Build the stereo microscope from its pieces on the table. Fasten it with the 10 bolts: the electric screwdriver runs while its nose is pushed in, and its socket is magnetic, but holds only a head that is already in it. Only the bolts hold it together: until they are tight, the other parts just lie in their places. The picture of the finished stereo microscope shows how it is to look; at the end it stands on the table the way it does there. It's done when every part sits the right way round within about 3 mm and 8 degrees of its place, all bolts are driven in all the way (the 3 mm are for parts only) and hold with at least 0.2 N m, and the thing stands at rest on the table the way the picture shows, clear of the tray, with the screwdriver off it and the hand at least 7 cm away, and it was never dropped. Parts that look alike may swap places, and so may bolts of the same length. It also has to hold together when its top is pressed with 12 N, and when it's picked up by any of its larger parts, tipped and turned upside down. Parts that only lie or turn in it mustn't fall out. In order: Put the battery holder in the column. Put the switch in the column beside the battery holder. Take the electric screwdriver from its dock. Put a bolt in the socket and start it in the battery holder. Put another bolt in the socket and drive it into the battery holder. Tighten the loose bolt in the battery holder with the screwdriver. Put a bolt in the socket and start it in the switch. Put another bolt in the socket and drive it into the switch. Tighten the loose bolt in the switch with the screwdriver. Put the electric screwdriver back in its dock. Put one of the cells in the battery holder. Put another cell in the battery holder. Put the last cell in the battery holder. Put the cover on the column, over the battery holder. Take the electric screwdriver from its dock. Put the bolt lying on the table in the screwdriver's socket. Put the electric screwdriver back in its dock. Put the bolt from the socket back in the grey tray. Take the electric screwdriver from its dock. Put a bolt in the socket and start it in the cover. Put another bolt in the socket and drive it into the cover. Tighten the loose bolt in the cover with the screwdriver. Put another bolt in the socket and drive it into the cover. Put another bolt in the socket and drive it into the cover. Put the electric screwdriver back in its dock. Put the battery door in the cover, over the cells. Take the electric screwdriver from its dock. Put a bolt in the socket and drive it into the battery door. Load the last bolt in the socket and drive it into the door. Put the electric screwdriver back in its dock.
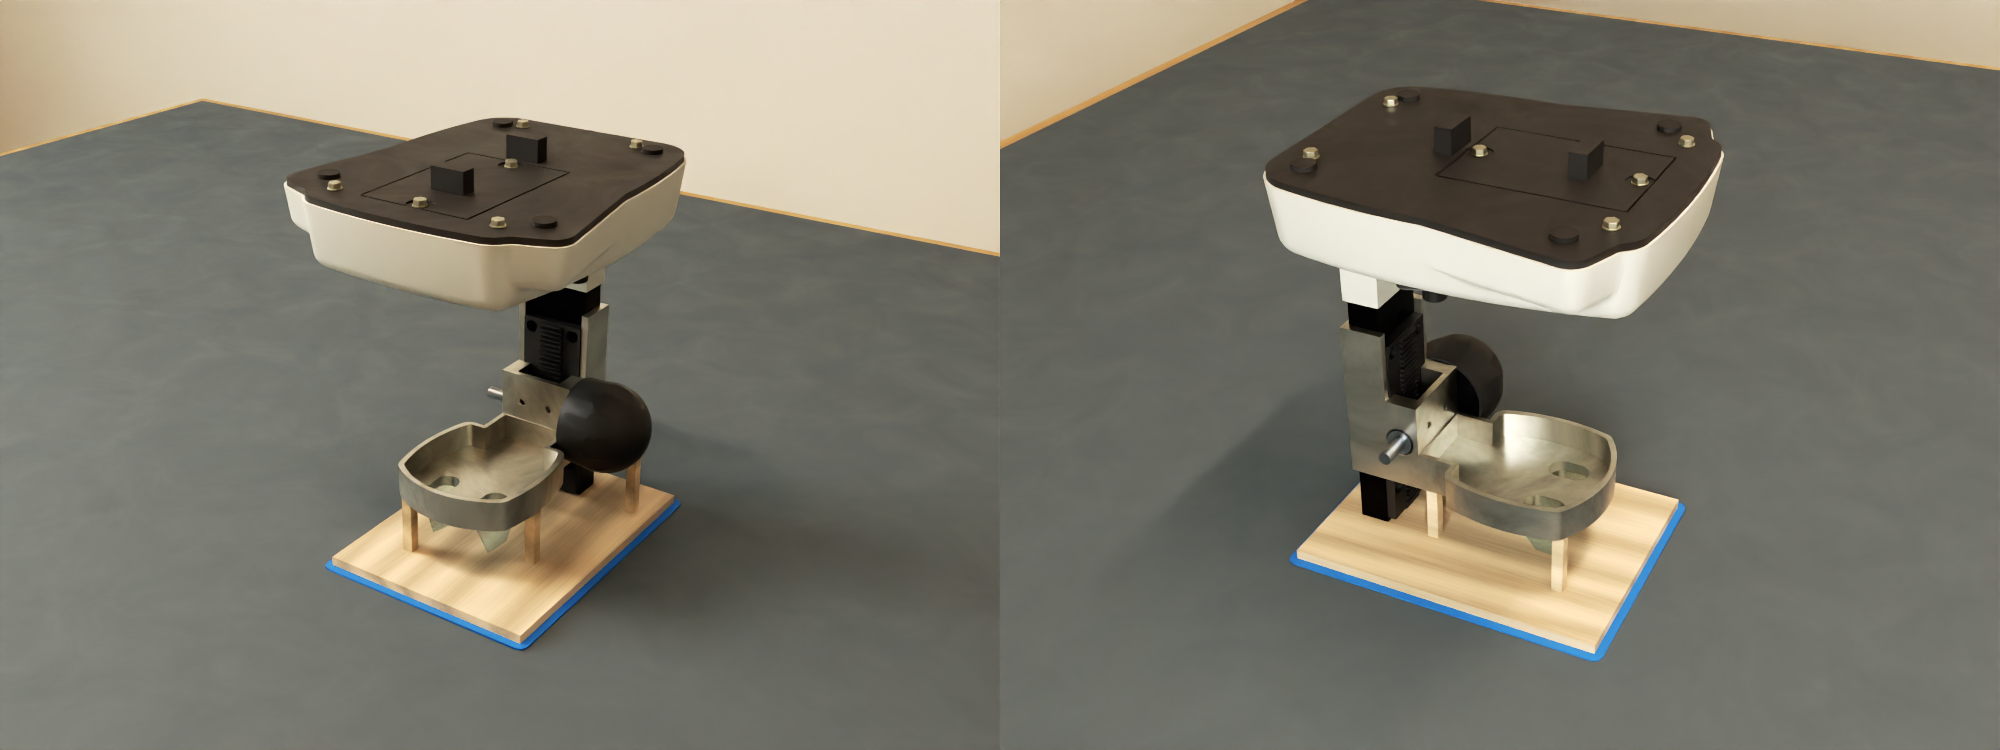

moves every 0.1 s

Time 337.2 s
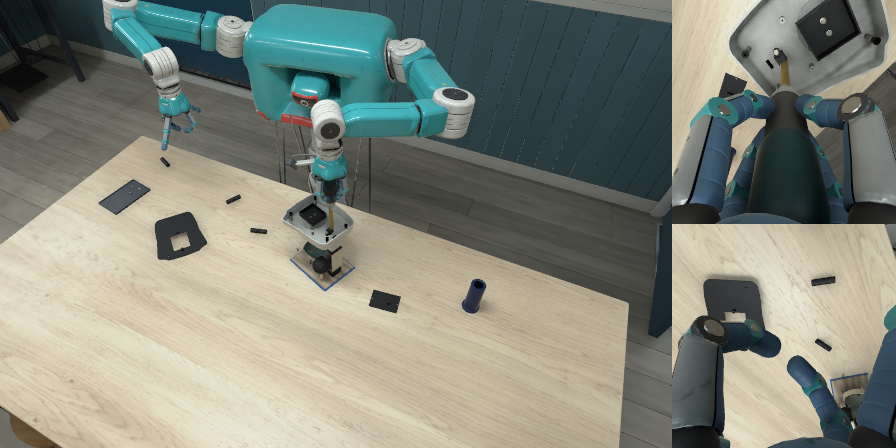C547 R384693525500600500595500470012t500488611i596500609m500513612r405500609e343631584 L493688453501600501421500561022t500520622i517500622m500484623r482500623e563643470

L500496502t502477486i469501479m508533475r528501482
Lt502477486i469501479m508533475r528501482
Lt502477486i469501479m508533475r528501482
Lt502477486i469501478m508533475r528501482
Lt502477486i469501478m508533475r528501482
Lt502477486i469501479m508533475r528501482
L500498501t502477486i469501479m508533475r528501482
Lt502477486i469501479m508533475r528501482
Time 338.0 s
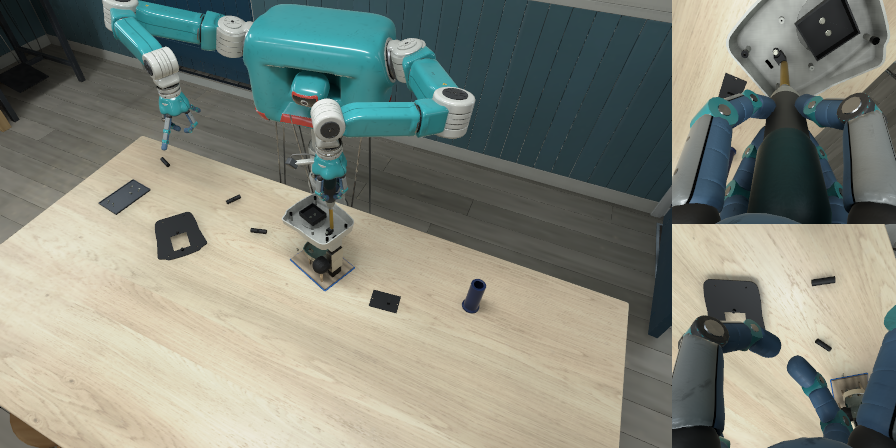C547 R384693525500600500595500470012t500488611i596500609m500513612r405500609e343631584 L493688453501600501421500561022t500520622i517500622m500484623r482500623e563643470

L500499501t502477486i469501478m508533475r528501482
L501500501t502477486i469501478m508533475r528501482
L501500501t502477486i469501479m508533475r528501482
L500498501t502477486i469501479m508533475r528501482
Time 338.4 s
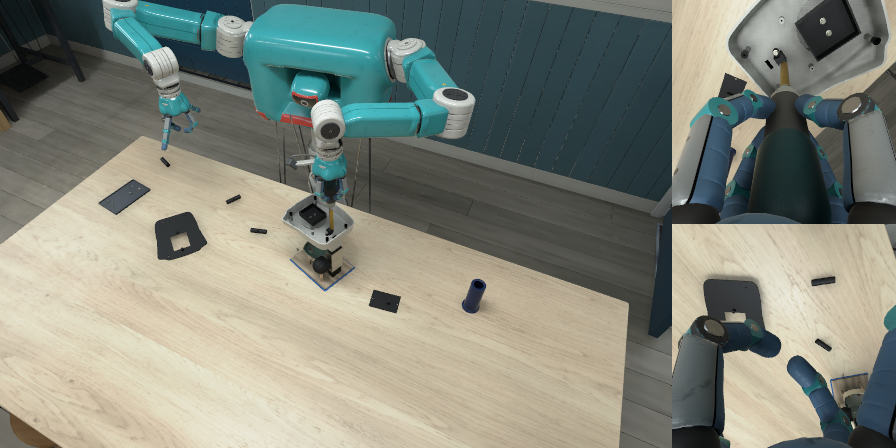C547 R384693525500600500595500470012t500488611i596500609m500513612r405500609e343631584 L493689453501600501421500561022t500520622i517500622m500484623r482500623e563643470

L500498501t502477486i469501479m508533475r528501482
Lt502477486i469501479m508533475r528501482
Lt502477486i469501479m508533475r528501482
Lt502477486i469501479m508533475r528501482
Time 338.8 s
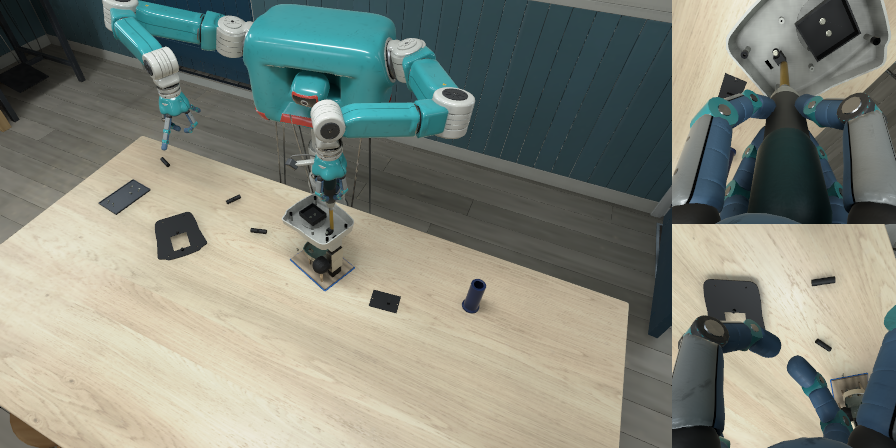C547 R384693525500600500595500470012t500488611i596500609m500513612r405500609e343631584 L493689453501600501421500561022t500520622i517500622m500484623r482500623e563643470

Lt502477486i469501479m508533475r528501482
Lt502477486i469501479m508533475r528501482
Lt502477486i469501479m508533475r528501482
Lt502477486i469501479m508533475r528501482
L501497501t502477486i469501479m508533475r528501482
L501496501t502477486i469501479m508533475r528501482
L501495501t502477486i469501479m508533475r528501482
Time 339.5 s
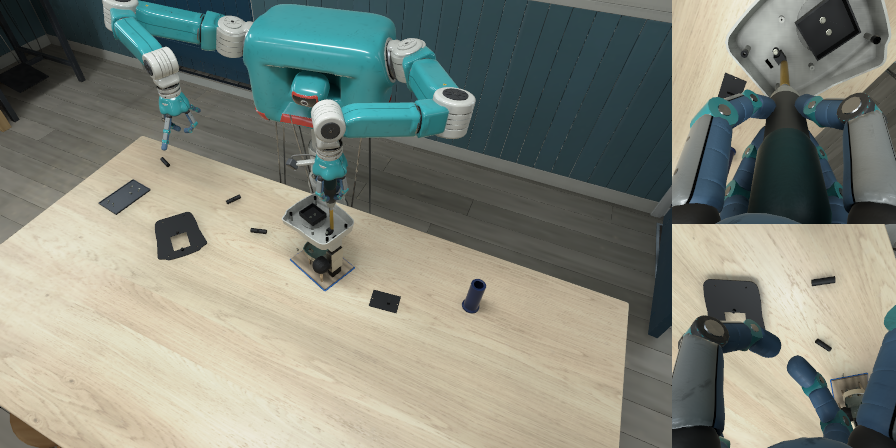C547 R384693525500600500595500470012t500488611i596500609m500513612r405500609e343631584 L493689453501600501421500561022t500520622i517500622m500484623r482500623e563643470

Lt502477486i469501479m508533475r528501482
L501496500t502477487i469501479m508533475r528501483
Lt502477487i469501479m508533475r528501483
Lt502477486i469501478m508533475r528501482
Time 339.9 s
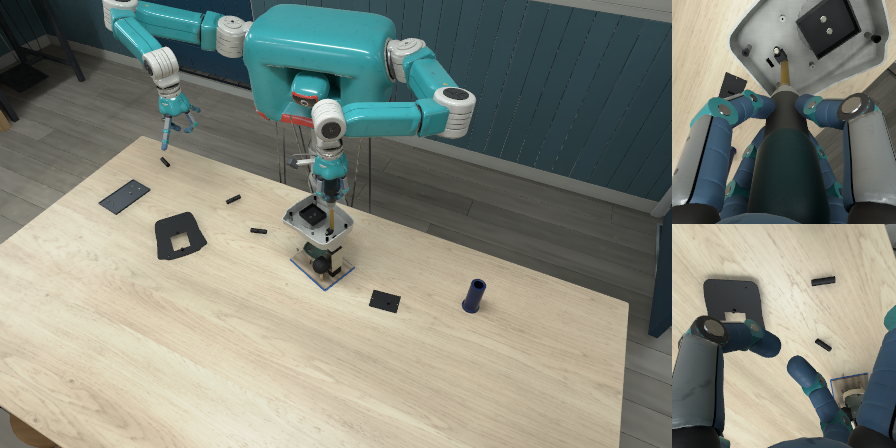C547 R384693525500600500595500470012t500488611i596500609m500513612r405500609e343631584 L494688453501600501421500561022t500520622i517500622m500484623r482500623e563643470

Lt502477486i469501478m508533475r528501482
Lt502477486i469501478m508533475r528501482
L500498502t502477486i469501479m508533475r528501482
Lt502477487i469501479m508533475r528501482
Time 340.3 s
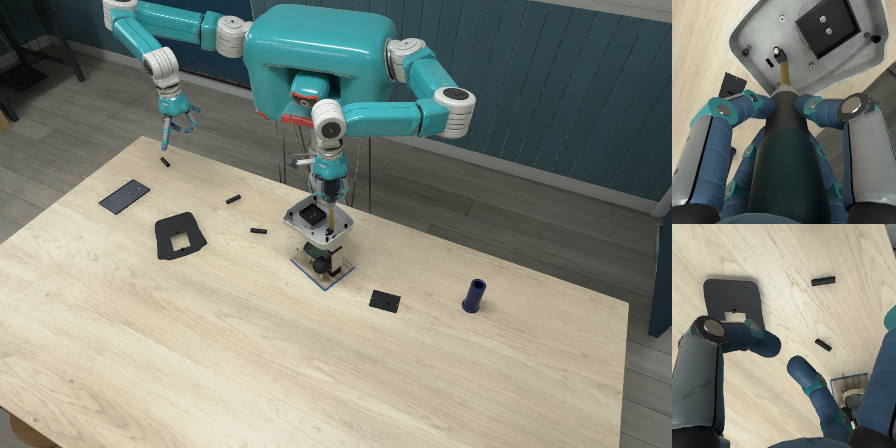C547 R384693525500600500595500470012t500488611i596500609m500513612r405500609e343631584 L494688453501600501421500561022t500520622i517500622m500484623r482500623e563643470

L500499501t502477487i469501479m508533475r528502482
L500500501t502477486i469501478m508533475r528502482
L500500501t502477486i469501478m508533475r528502482
L500498501t502477487i469501479m508533475r528502482
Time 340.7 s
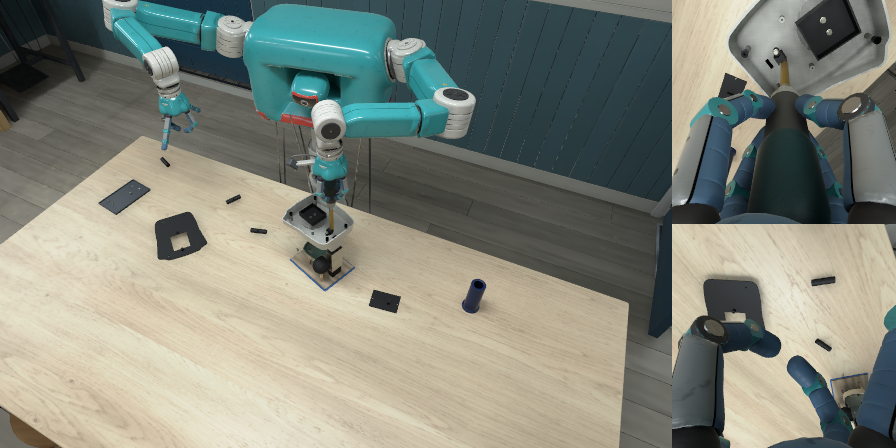C547 R384693525500600500595500470012t500488611i596500609m500513612r405500609e343631584 L493689453501600501421500561022t500520622i517500622m500484623r482500623e563643470

Lt502477487i469501479m508533475r528502482
Lt502477486i469501479m508533475r528502482
Lt502477486i469501479m508533475r528502482
Lt502477486i469501479m508533475r528502482
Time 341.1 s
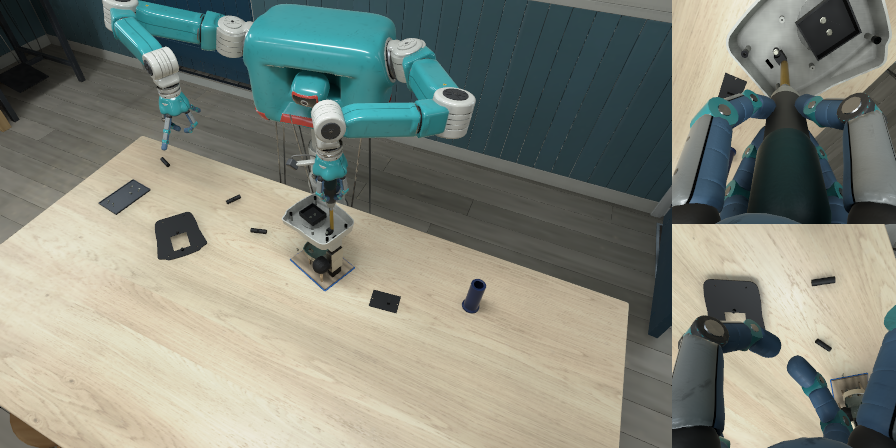C547 R384693525500600500595500470012t500488611i596500609m500513612r405500609e343631584 L493689453501600501421500561022t500520622i517500622m500484623r482500623e563643470

Lt502477487i469501479m508533475r528502482
Lt502477487i469501479m508533475r528502482
Lt502477487i469501479m508533475r528502482
Lt502477486i469501479m508533475r528502482
L500497501t502477486i469501479m508533475r528502482
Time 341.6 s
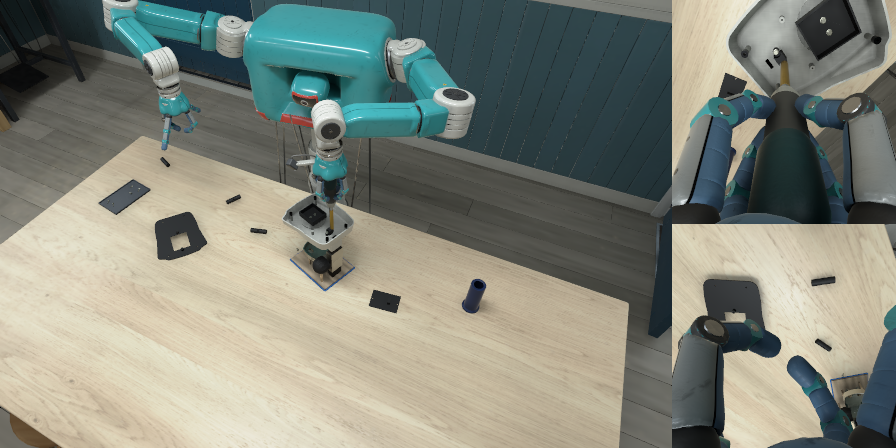C547 R384693525500600500595500470012t500488611i596500609m500513612r405500609e343631584 L493689453501600501421500561022t500520622i517500622m500484623r482500623e563643470

Lt502477486i469501479m508533475r528502482
L500496501t502477486i469501479m508533475r528502482
Lt502477486i469501479m508533475r528502482
L501496501t502477486i469501479m508533475r528502482
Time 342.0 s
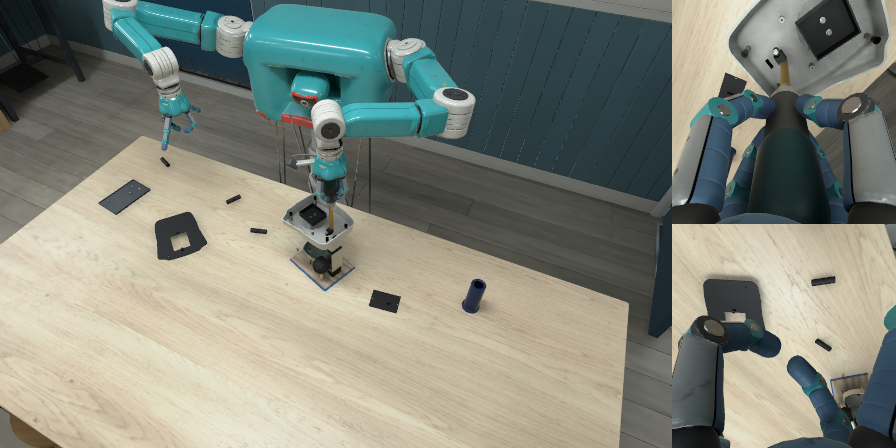C547 R384693525500600500595500470012t500488611i596500609m500513612r405500609e343631584 L493689453501600501421500561022t500520622i517500622m500484623r482500623e563643470

Lt502477486i469501479m508533475r528502482
Lt502477486i469501479m508533475r528502482
L500497501t502477486i469501479m508533475r528502482
Lt502477486i469501479m508533475r528502482
Lt502477486i469501479m508533475r528502482
L500498501t502477486i469501479m508533475r528502482
L500499501t502477486i469501479m508533475r528502482
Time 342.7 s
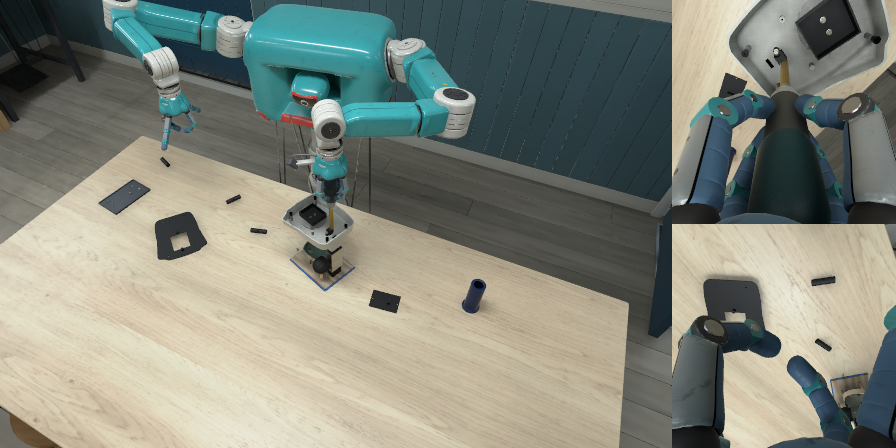C547 R384693525500600500595500470012t500488611i596500609m500513612r405500609e343631584 L493689453501600501421500561022t500520622i517500622m500484623r482500623e563643470

L499500501t502477486i469501479m508533475r528502482
L499500501t502477486i469501479m508533475r528502482
L501498501t502477487i469501479m508533475r528502482
Lt502477486i469501479m508533475r528502482
